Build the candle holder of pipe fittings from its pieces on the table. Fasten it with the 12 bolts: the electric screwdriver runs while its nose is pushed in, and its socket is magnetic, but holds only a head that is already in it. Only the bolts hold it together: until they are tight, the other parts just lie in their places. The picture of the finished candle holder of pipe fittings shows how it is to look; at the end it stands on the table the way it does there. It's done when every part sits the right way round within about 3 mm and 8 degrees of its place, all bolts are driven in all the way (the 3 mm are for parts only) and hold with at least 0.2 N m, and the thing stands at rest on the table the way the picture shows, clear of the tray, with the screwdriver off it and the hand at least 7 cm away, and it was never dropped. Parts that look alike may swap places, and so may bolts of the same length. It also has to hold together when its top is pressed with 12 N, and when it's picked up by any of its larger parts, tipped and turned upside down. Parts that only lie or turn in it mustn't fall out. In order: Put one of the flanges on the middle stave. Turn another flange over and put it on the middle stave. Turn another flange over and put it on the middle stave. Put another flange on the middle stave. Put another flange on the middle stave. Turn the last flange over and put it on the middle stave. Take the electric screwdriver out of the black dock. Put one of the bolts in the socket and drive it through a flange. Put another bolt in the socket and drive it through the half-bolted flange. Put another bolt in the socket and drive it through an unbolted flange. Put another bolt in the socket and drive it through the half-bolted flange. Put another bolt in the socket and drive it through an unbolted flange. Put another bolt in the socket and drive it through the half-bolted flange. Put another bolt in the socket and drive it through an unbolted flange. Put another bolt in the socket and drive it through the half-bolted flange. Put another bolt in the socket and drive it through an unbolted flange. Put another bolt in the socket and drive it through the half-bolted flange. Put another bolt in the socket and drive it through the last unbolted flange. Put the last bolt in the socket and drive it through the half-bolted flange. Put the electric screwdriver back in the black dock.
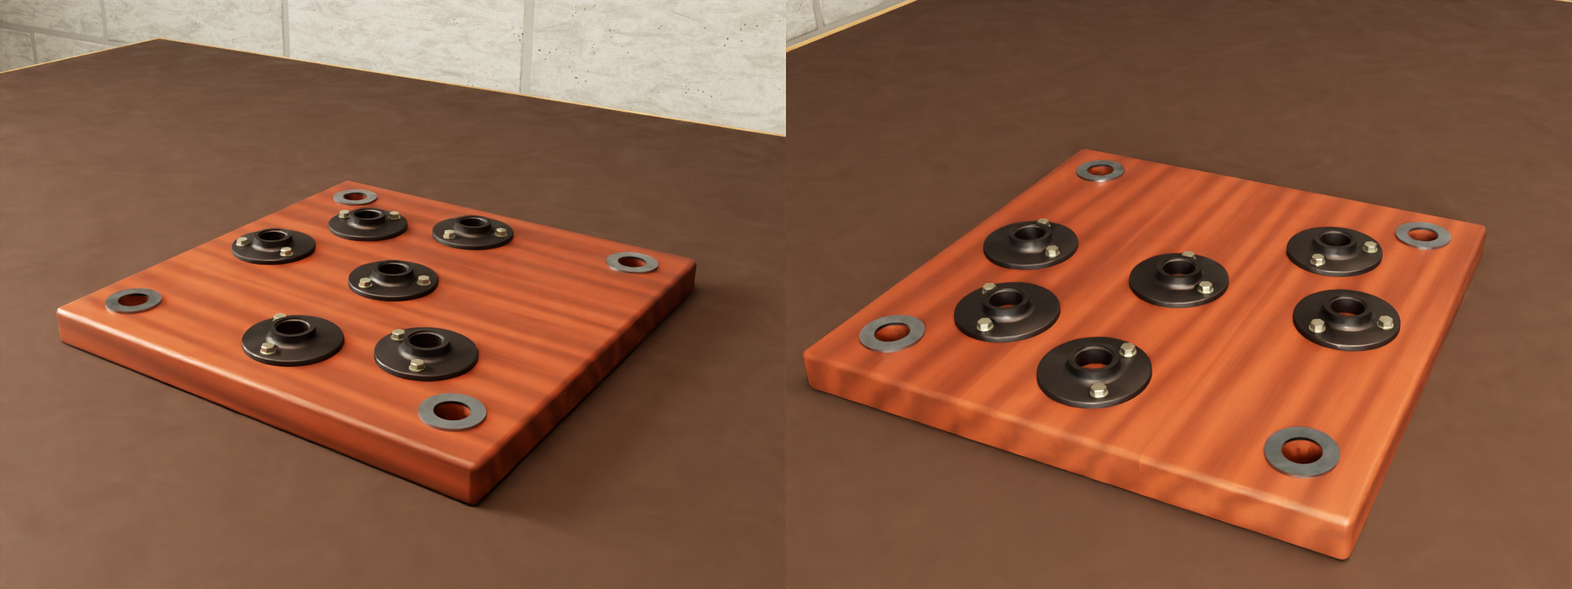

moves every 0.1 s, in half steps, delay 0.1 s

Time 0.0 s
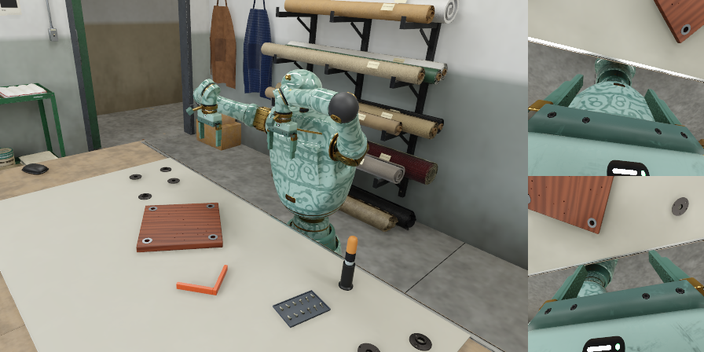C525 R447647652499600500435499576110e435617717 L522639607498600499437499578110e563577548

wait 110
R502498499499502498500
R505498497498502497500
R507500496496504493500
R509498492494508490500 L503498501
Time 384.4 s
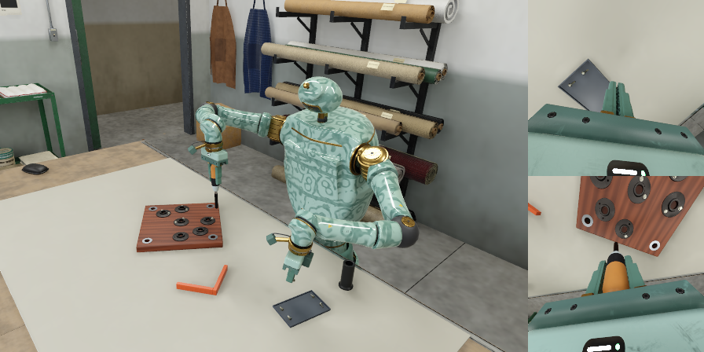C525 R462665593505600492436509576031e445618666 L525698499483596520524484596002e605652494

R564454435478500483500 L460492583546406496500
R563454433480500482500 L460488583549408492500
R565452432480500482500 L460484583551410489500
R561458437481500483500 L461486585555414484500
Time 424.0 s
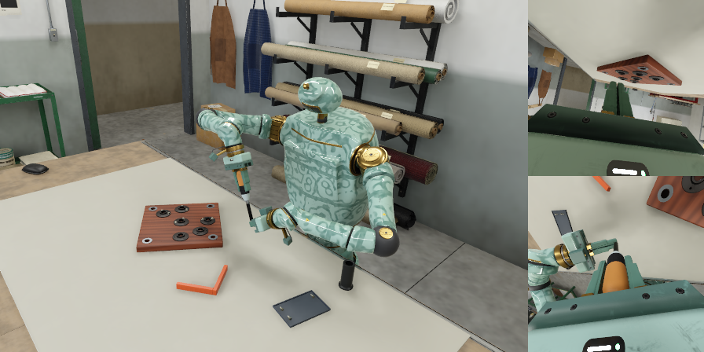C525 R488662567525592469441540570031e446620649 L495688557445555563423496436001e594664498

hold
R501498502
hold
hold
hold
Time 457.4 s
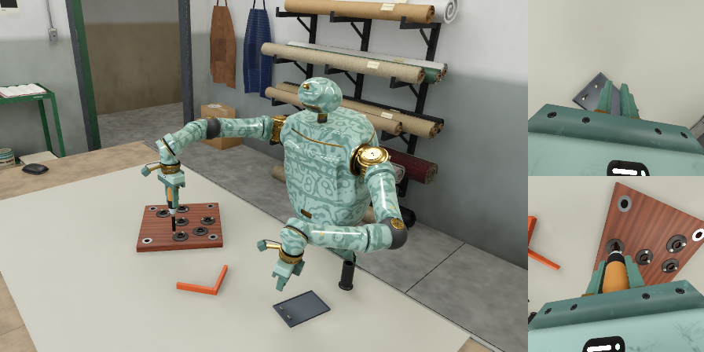C525 R424676565498600500436499577031e450624631 L521702486487598517554492584014e597654494

L523516429473580490500
L514528457483556491500
L506532478490534494500
L502530492494518497500
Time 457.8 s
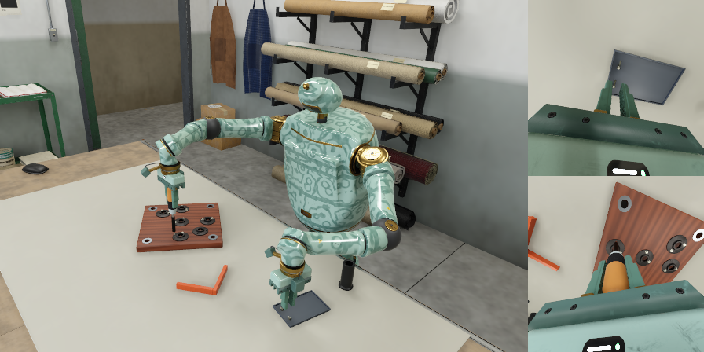C525 R423676564498600500436499577031e450624631 L525706472499600505589498545014e593656495

L500522500495510499500
L502514503497506499500
hold
L501500502
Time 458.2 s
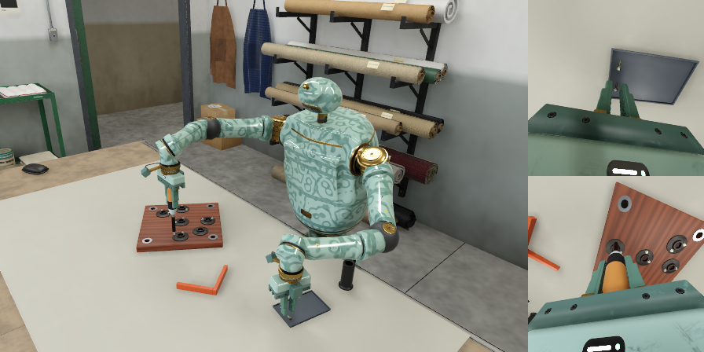C525 R423676564498600500436499577031e450624631 L525711472501600502593498538014e593659496

hold
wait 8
R501498502
R501502502
R501504502
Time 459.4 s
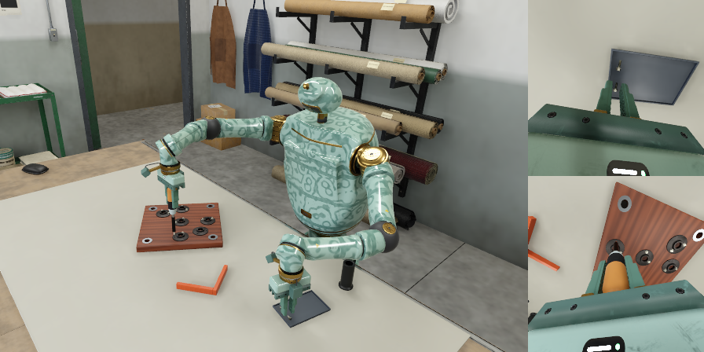C525 R423676564498600500436499577031e450624631 L525711472501600502592498538014e593659496

R502504503
R504504502
R504506502
R502506503
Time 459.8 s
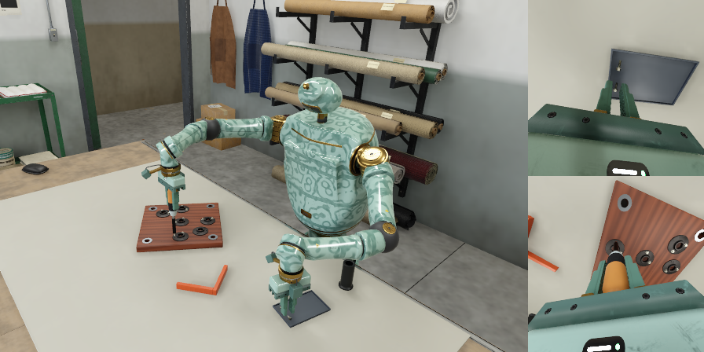C525 R424678565498600500436499577031e450625631 L525711472501600502592498538014e593659496

R499506503
R501506502
R501498502
hold
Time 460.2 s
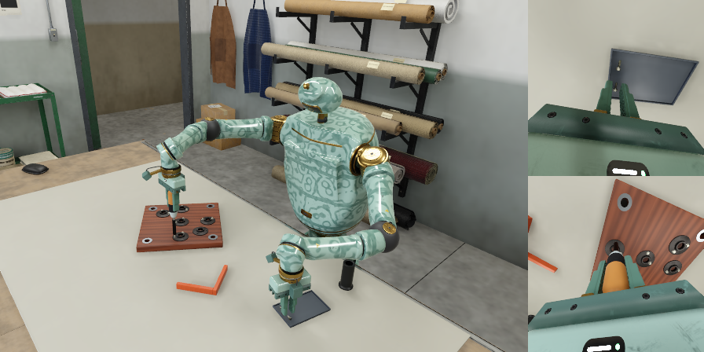C525 R424680565498600500436499577031e449626632 L525711472501600502592498538014e593659496

hold
hold
hold
hold
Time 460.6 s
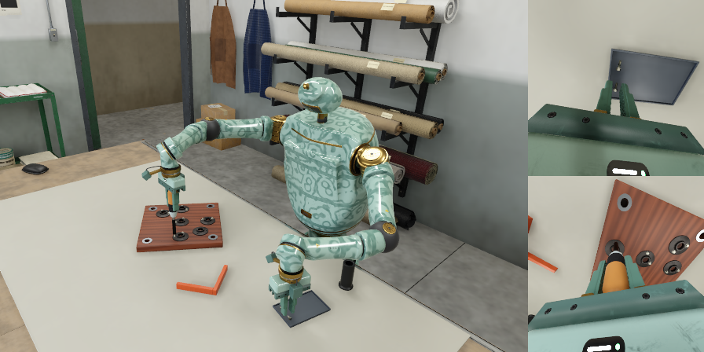C525 R424679565498600500436499577031e450625632 L525711472501600502592498538014e593659496

hold
R502496499
R501498497
hold
R502500503
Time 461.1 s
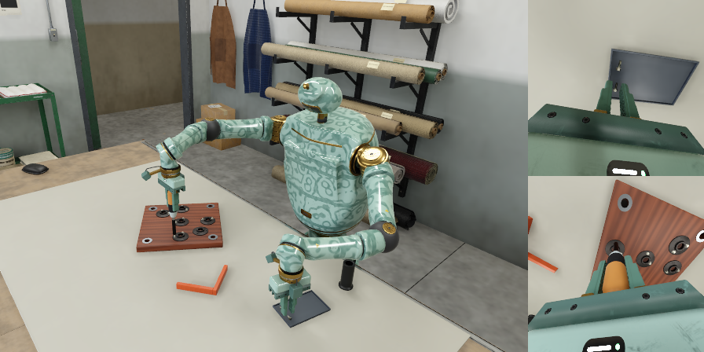C525 R424679565498600500436499577031e450626631 L525711472501600502592498538014e593659496

R506500506
R504500507
R502500503
R500502500
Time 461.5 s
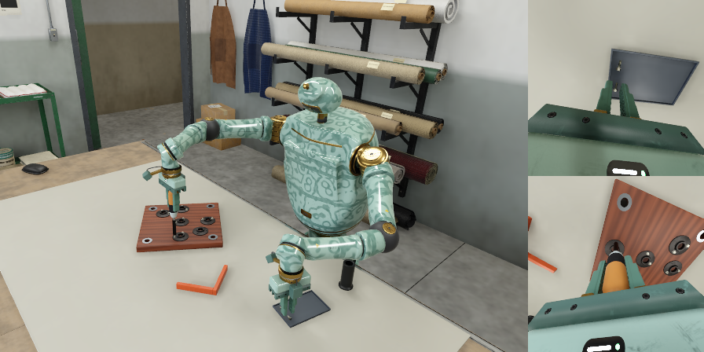C525 R424680565498600499436499577031e449626633 L525711472501600502592498538014e593659496

R497500499
R497500499
hold
R504500502
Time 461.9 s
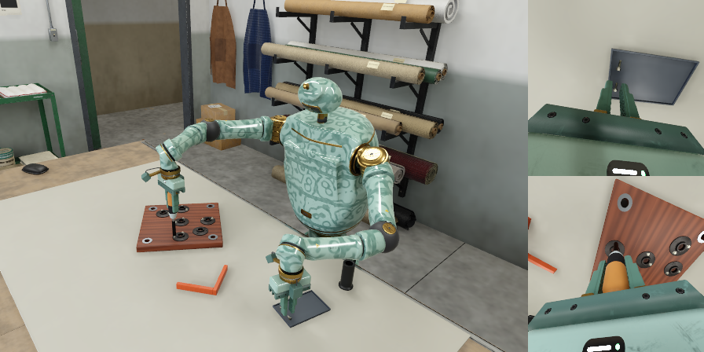C525 R423681565499600500436499577031e450626631 L525711472501600502592498538014e593659496

hold
hold
hold
hold
Re499518498
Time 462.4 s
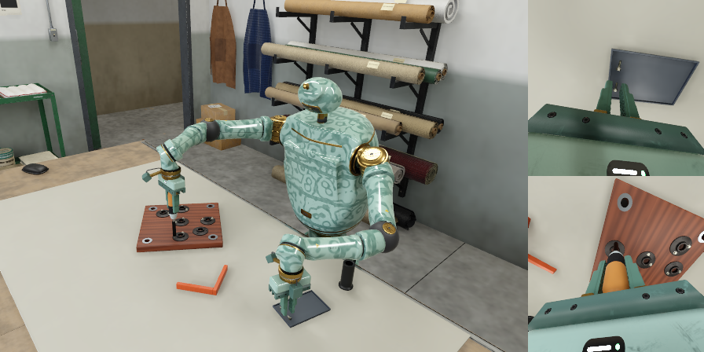C525 R424681565498600499436499577031e449627632 L525711472501600502592498538014e593659496

R501500502
R501506502
R502508503
R502510503
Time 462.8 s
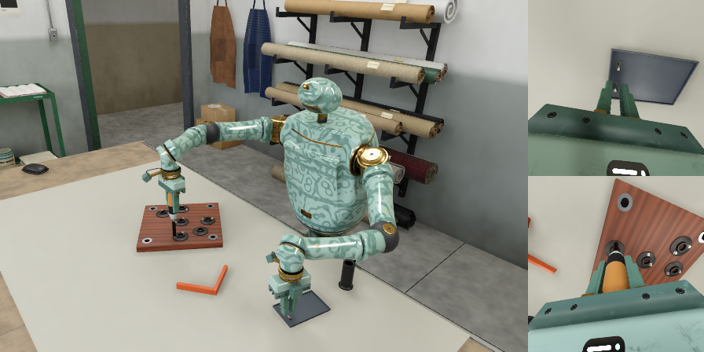C525 R424681565498600499436499577031e449629632 L525711472501600502592498538014e593659496

hold
R501508502
R501510502
hold
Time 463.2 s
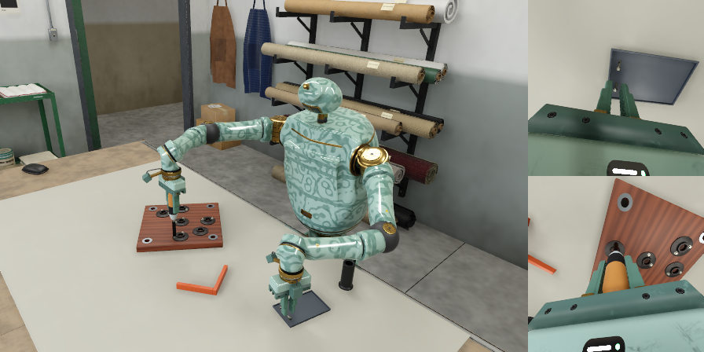C525 R424682565498600499436499577031e449630632 L525711472501600502592498538014e593659496

hold
hold
hold
hold
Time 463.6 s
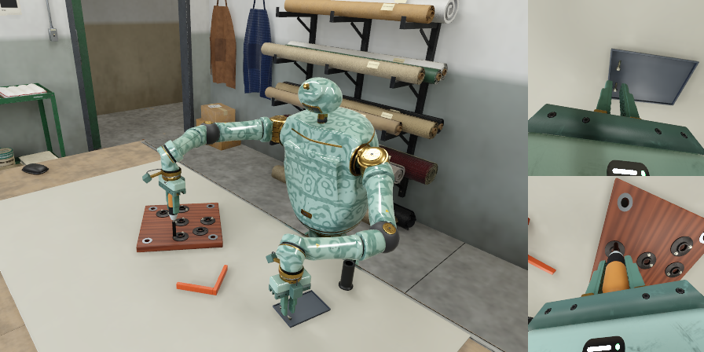C525 R424682565498600499436499577031e449630632 L525711472501600502592498538014e593659496

hold
R501508502
R501510502
hold
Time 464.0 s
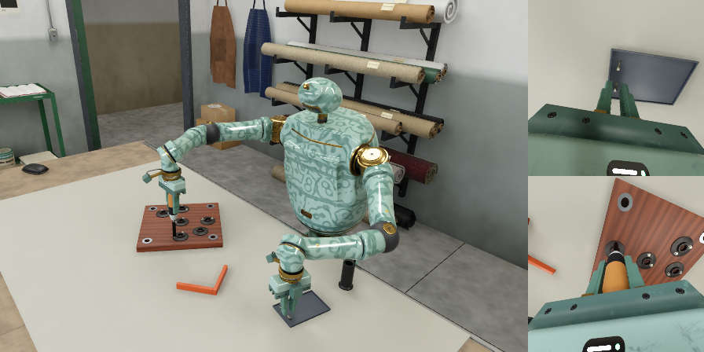C525 R424682565498600499436499577031e449630632 L525711472501600502592498538014e593659496

hold
R501510502
hold
hold
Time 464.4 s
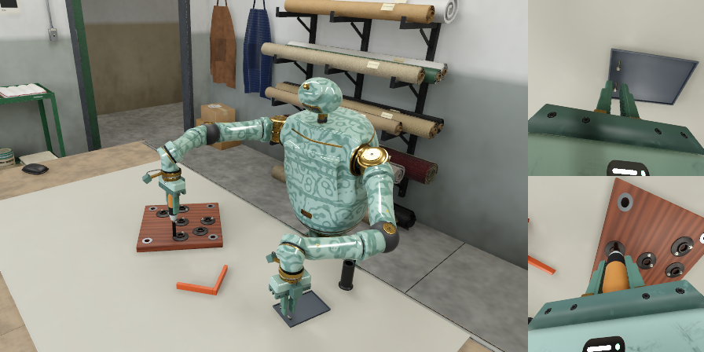C525 R424682565498600499436499577031e449630632 L525711472501600502592498538014e593659496

R502510503
hold
R501510502
R501510502
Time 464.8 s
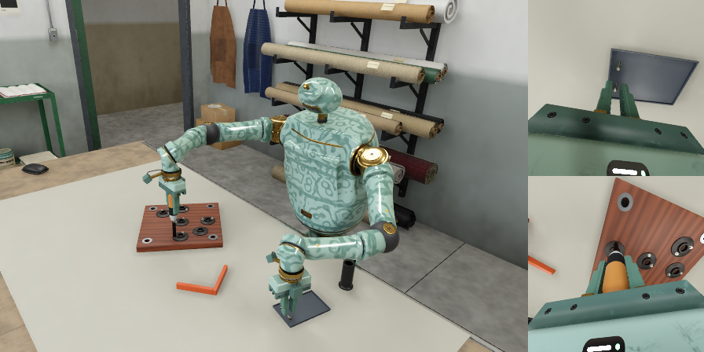C525 R424683565498600499436499577031e449630632 L525711472501600502592498538014e593659496

hold
R501512502
hold
hold
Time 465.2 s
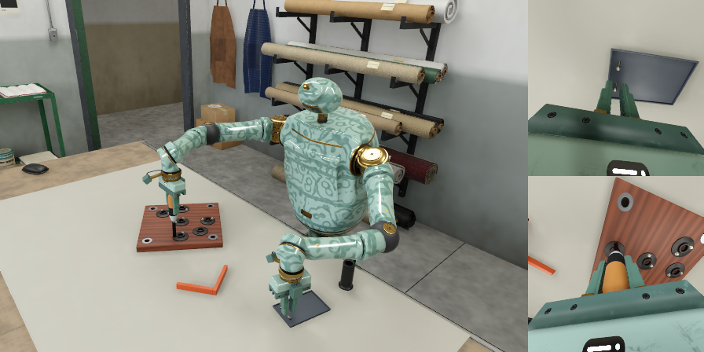C525 R424683565498600499436499577031e449630632 L525711472501600502592498538014e593659496

hold
hold
R502510503
R502512503
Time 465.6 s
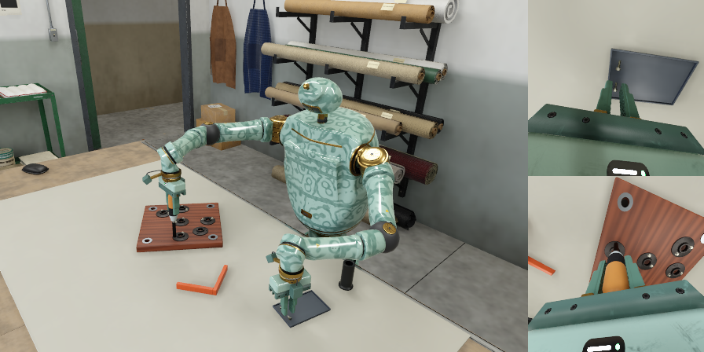C525 R424683565498600499436499577031e449630632 L525711472501600502592498538014e593659496

hold
L501502497
L504504495
L505504493
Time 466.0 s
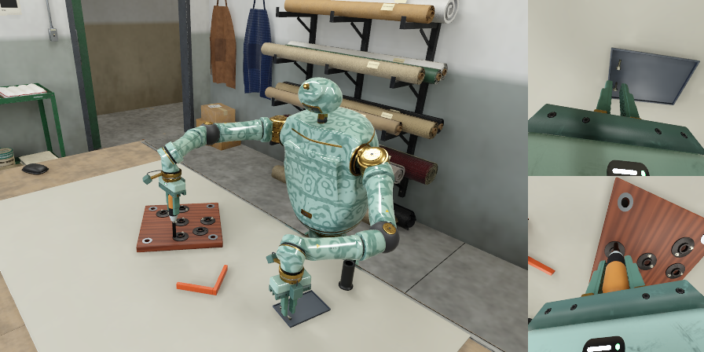C525 R424683565498600499436499577031e449630632 L526711471501600502592498538014e593659496

L505502493
L503502494
L503502494
L501504495500502500500
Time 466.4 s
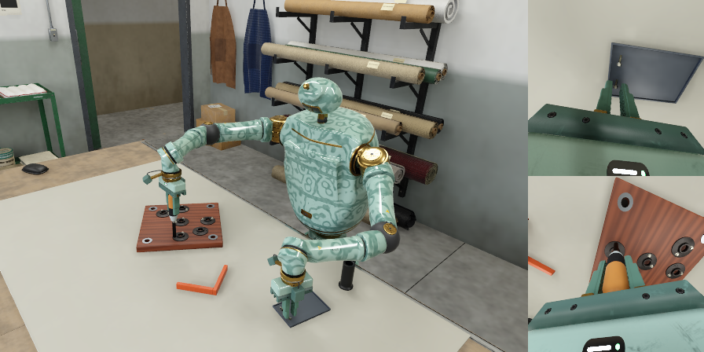C525 R424683565498600499436499577031e449630632 L527712469501600502592498538014e593659496

L501504495
L500506496
L499506498
L499508503
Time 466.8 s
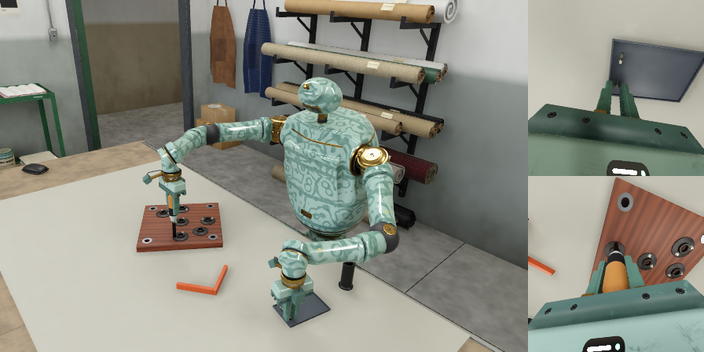C525 R424683565498600499436499577031e449630632 L527713468501600502593498537014e593660496

L499508503
L500506500
L500500500
hold
hold
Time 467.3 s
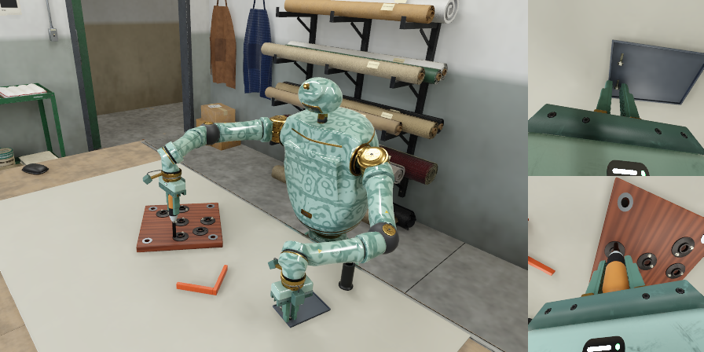C525 R424683565498600499436499577031e449630632 L527714469501600502593498537014e593660496

hold
hold
hold
hold
R501512502 L500500500500500500492
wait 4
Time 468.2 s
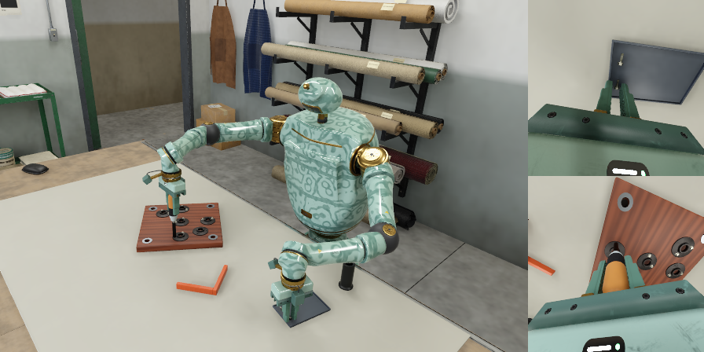C525 R424683565498600499436499577031e449630632 L527714469501600502593498537008e593660496

hold
L500500500500500500497
L500500500500500500497
L500500500500500500497
hold
L503496501
L508486502
L511482503
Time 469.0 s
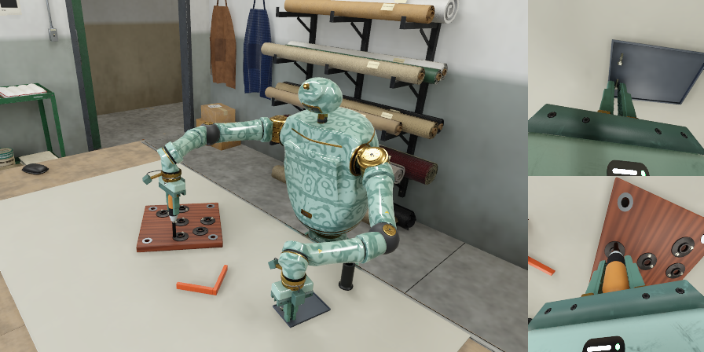C525 R424683565498600499436499577031e449630632 L527714469501600502593499537008e594660496

L508496502
L505508501
L504512500
L502508499500500500506
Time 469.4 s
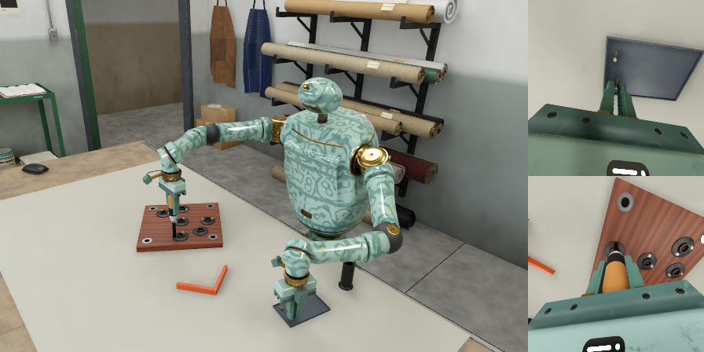C525 R424683565498600499436499577031e449630632 L529713469501600502593499537008e596660496

L500504500
hold
hold
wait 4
L498496501
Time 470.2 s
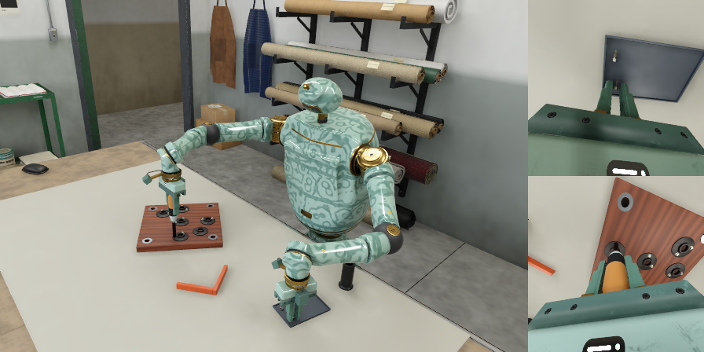C525 R424683565498600499436499577031e449630632 L529714469501600502593499537014e596660496

L499486503
L499480505500500500503
L496484509
L494494513500500500495
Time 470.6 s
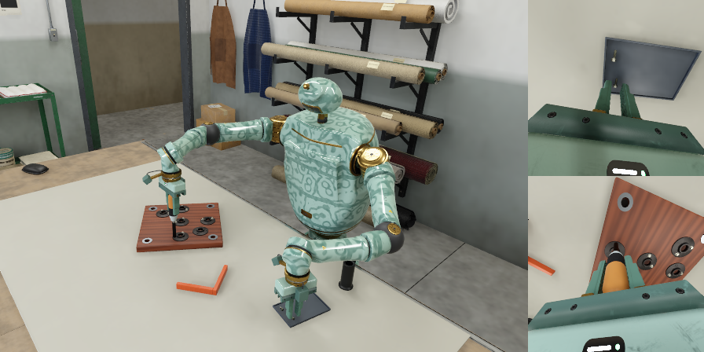C525 R424683565498600499436499577031e449630632 L529711470500600502593499537017e596659495

L493498511
L495498507
L498498504
hold
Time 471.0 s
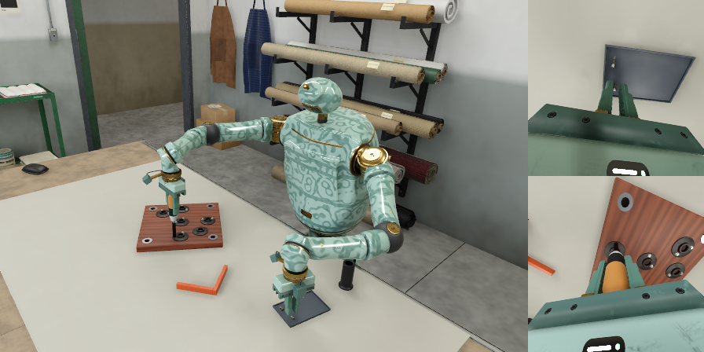C525 R424683565498600499436499577031e449630632 L528711472500600502593499537012e596659495

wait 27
L501504502
L501508502
L500508500499502498500
L499506498
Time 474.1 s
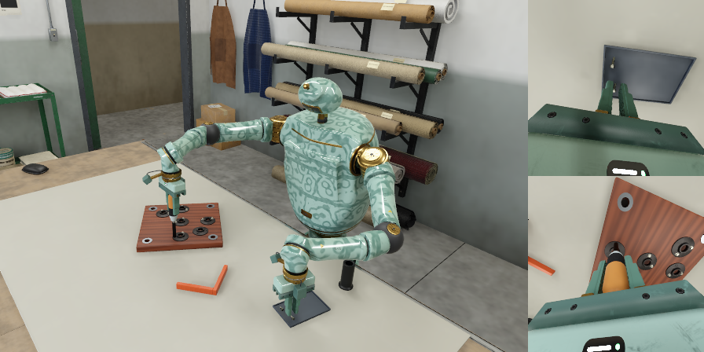C525 R424683565498600499436499577031e449630632 L528712472501600502593498537012e595659496

L500506500500502500500
L501508502
L498508501
L497506499
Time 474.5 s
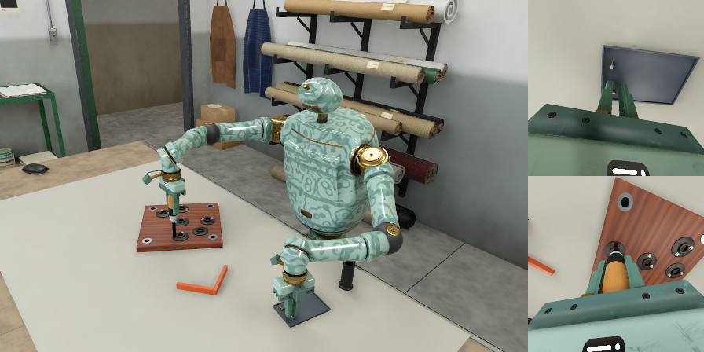C525 R424683565498600499436499577031e449630632 L528714472501600502593498536012e595660496

L500506500
L500508500
L498508501
L498508501
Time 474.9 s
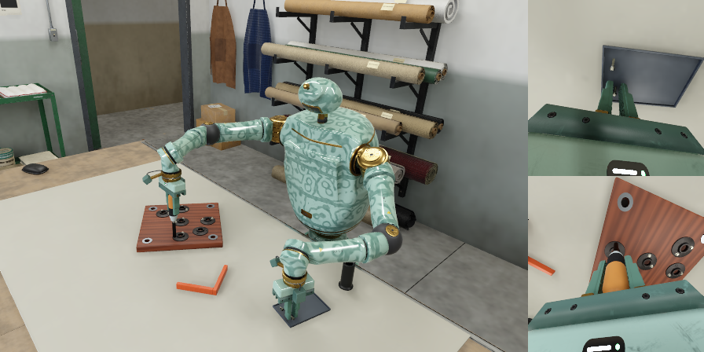C525 R424683565498600499436499577031e449630632 L528715472501600502593498536012e595661496

hold
L500500500
hold
hold
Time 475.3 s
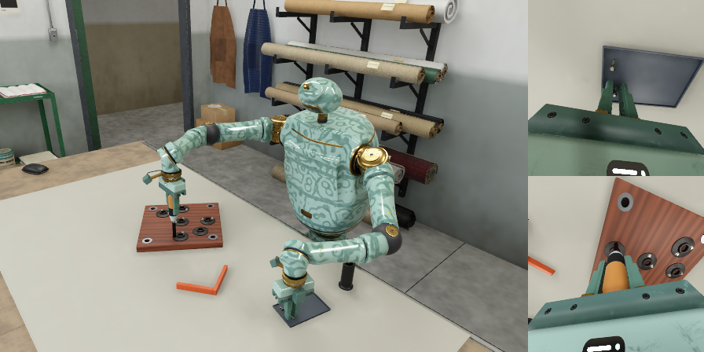C525 R424683565498600499436499577031e449630632 L528715472501600502593499536012e595661496

hold
hold
hold
L498500501500500500488
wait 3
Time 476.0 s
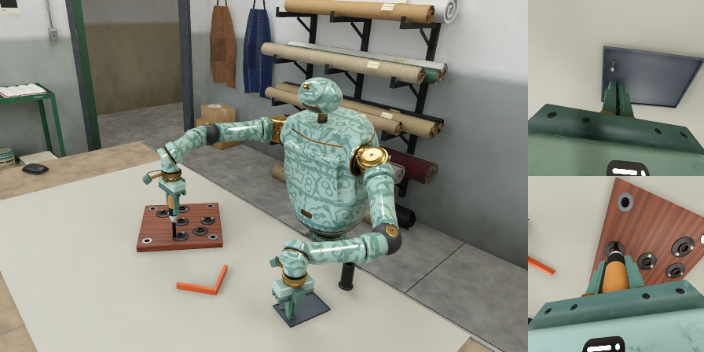C525 R424683565498600499436499577031e449630632 L528715472501600502593499536002e595661496

hold
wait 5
L500498500
L500488500
L500476500
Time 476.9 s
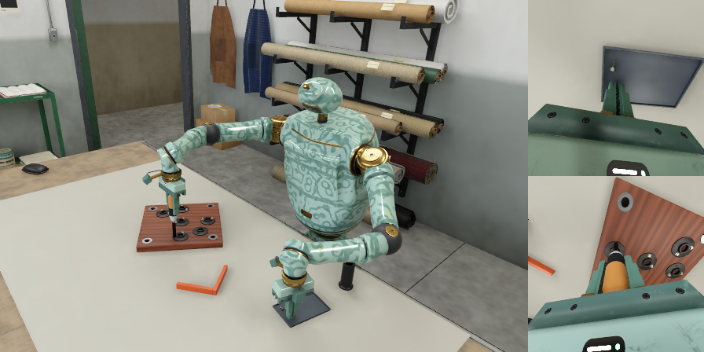C525 R424683565498600499436499577031e449630632 L528715472501600502593498536002e595661496

L500472500
L500476500
L500486500
hold
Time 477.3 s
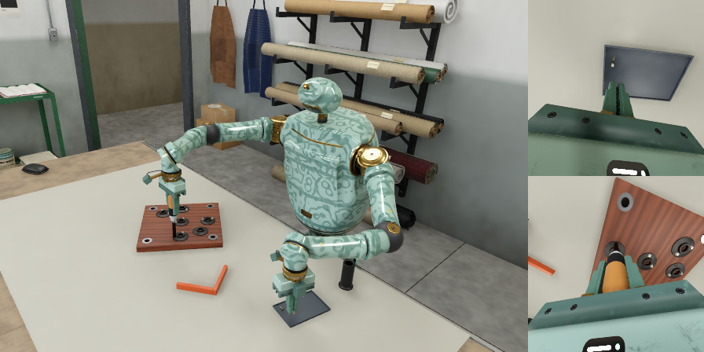C525 R424683565498600499436499577031e449630632 L528710472501600502593499536002e595658495

L500500500
hold
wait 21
R501500502 L500486500
R501482502 L498466501500498500500
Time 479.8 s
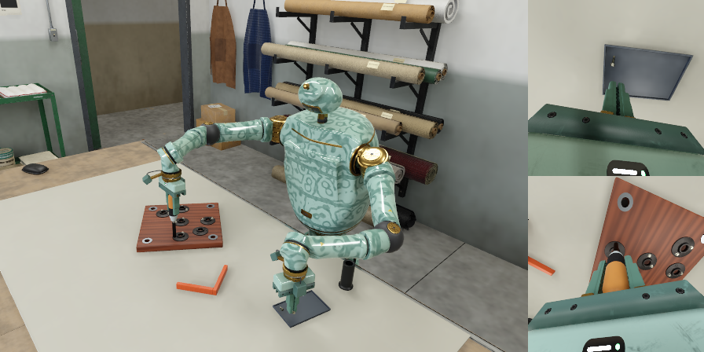C525 R424683565498600499436499577031e449630632 L528709472501600502593498536002e596658495

R501464502 L494458517506480503500
R503442505 L484462544514450508500
R525438507498500497500 L477472564519424510500
R551444505494500494500 L472482579528408509500
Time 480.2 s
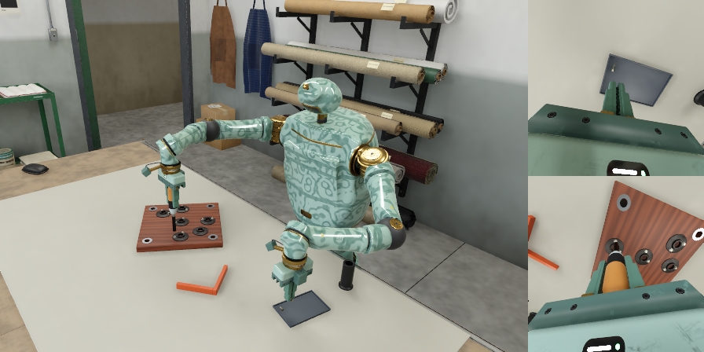C525 R426673566499600499436500577031e449625633 L525701480494599509575499566002e597654494

R574452503490500490500 L468486588535402508500
R594458506486500487500 L468488593539402503500
R603462507485500486500 L469486594543402498500
R606464508485500486500 L471484593545404494500
